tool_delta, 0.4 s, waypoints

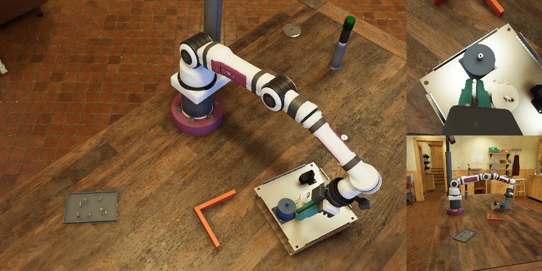R 282 1054 543, -42 90 10, 22 0 98, 6. Camera 1880, 1 79 61, 100 -2 0

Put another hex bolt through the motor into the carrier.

R498499502500500500515
